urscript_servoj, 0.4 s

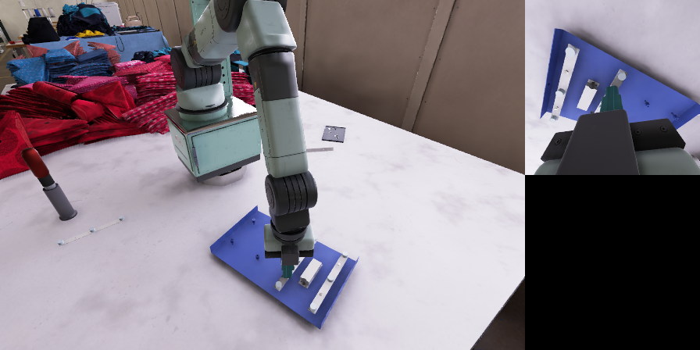R joints 1 58 -8 95 14 28 16, 507 -83 50, 0 1 -100, -55 -84 0, 0. Camera 772 -308 553, -69 44 -58, 56 83 -3
servoj([0.0127, 1.0118, -0.1313, 1.6607, 0.2508, 0.4911, 0.2759])
rq_move(255)

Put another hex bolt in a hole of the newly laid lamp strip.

servoj([-0.1086, 1.0342, -0.2973, 1.6677, 0.5327, 0.5231, 0.8381])
